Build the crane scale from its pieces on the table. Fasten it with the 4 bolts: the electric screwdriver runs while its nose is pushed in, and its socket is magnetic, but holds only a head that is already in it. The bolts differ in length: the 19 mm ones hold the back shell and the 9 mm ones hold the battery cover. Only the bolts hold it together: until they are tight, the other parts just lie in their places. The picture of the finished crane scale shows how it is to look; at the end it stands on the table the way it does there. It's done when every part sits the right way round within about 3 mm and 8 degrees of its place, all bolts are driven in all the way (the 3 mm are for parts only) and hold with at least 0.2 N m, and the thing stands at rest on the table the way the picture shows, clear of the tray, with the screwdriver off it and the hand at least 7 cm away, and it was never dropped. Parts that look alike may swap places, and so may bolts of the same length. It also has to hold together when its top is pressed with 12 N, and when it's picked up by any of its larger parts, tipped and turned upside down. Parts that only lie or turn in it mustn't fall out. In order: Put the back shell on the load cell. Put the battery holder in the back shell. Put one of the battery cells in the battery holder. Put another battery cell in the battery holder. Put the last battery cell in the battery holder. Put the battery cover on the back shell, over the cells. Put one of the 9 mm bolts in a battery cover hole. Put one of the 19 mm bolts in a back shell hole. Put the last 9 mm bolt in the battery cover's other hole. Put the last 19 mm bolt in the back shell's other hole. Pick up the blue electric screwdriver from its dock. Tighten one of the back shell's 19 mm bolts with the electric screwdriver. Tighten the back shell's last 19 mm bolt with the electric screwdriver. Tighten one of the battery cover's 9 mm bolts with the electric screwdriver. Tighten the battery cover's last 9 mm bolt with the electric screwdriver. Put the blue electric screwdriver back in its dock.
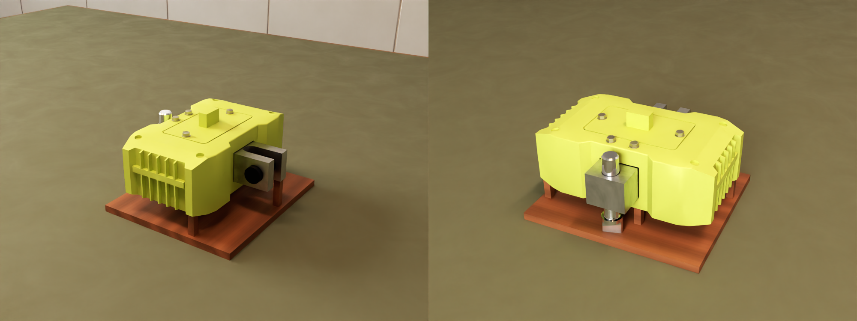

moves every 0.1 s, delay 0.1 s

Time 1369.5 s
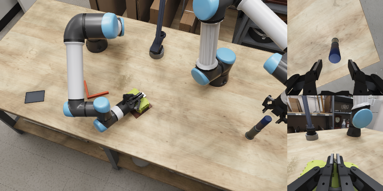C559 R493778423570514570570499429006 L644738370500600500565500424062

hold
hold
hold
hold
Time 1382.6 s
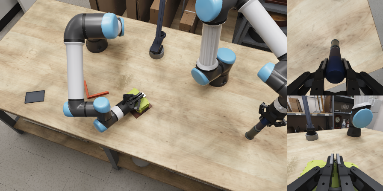C559 R493778423570514570570499429006 L644752371500600500565500424035

L500501500500500500490
hold
hold
hold
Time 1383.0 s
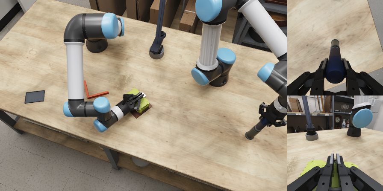C559 R493778423570514570570499429006 L644752371500600500565500424035

hold
hold
hold
hold
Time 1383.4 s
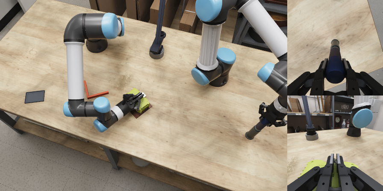C559 R493778423570514570570499429006 L644752371500600500565500424035

hold
hold
hold
hold
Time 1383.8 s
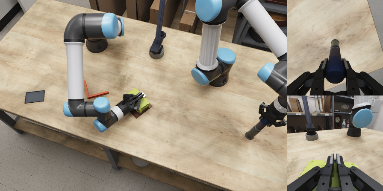C559 R493778423570514570570499429006 L644752371500600500565500424035

hold
R500501500500500500515 L500500500
R500501500500500500505 L500495500
R500500500 L500487500
R499496499 L500473500
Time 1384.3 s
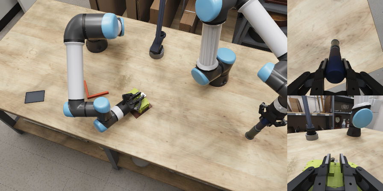C559 R493779423570514570570499429010 L644751371500600500565501424035

R497491497 L500460500
R493484493499501501500 L500454499
R489479490498503502496 L500454499
R483485488498504503500 L501457499
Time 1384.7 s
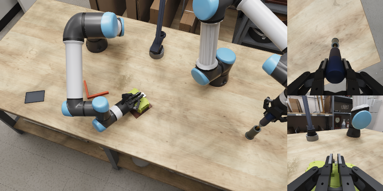C559 R491774421571516569570499428004 L643735371500600500565500424035

R477496486498504504500 L501458500
R477510488498503503500 L496468502
R482519491498503503500 L489480504
R490522496 L476491508
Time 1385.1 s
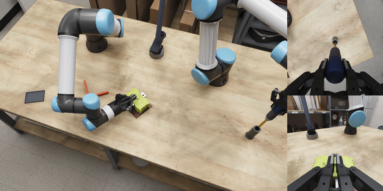C559 R482774416574521564566500425004 L642720371500600500565500424035

R496516499 L462495514
R500509500 L453496517
L451495517
R500500500 L450495518
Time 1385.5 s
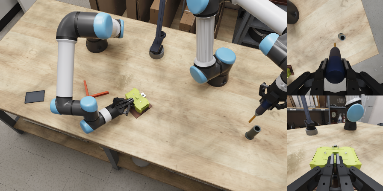C559 R480780415574522563565500424004 L625718377500600500565500424035

L450495518
L450496517
L448495517
L449496517
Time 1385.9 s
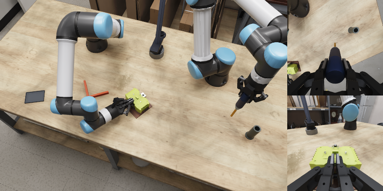C559 R480780415574522563565500424004 L604716385501600500565500424035

L448496517
L450496517
L449497517
L449499516
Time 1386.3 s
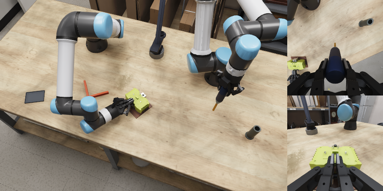C559 R480780415574522563565500424004 L581715393501600500565500424035

L449501516
L450502516
L450504517
L449505517
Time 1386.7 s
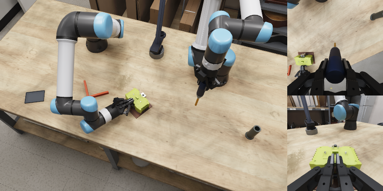C559 R480780415574522563565500424004 L559716400500600500565500424035

L450505518
L449505518
L448506518
L448506518
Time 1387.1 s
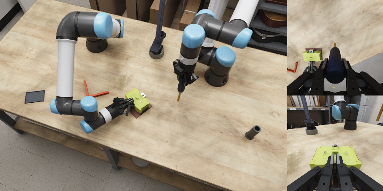C559 R480780415574522563565500424004 L538719409500600500565500424035

L449507518
L449507517
L448507517
L448506517
